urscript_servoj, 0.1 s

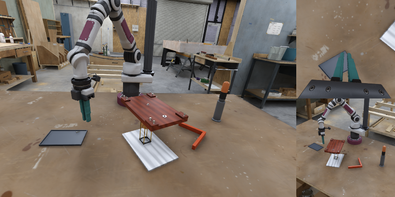R joints 33 35 110 -10 44 -7, 315 -199 66, -3 3 -100, 62 79 1, 10. Camera 910 -54 407, -91 16 -38, 15 99 7
servoj([0.5731, 0.6073, 1.9144, -0.1774, 0.7673, -0.1256])
rq_move(223)

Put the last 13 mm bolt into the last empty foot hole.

servoj([0.6089, 0.6808, 1.8902, -0.1532, 0.5893, -0.1677])
